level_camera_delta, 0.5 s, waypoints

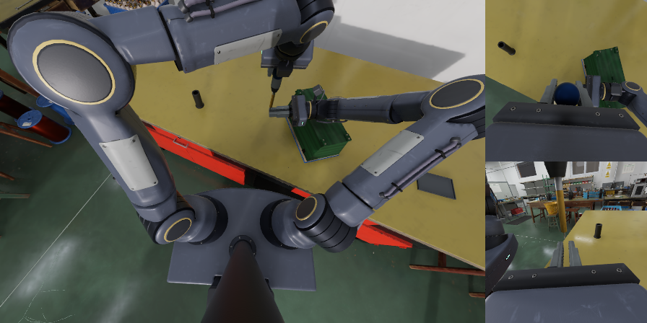R 113 500 417, -99 15 5, 5 0 100, 10. L 103 334 426, 3 87 49, 100 0 -5, 35. Base. Camera 1469, 0 92 39, 100 0 0

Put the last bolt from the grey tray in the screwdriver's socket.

R500500500500500500501 L501511501500500500465
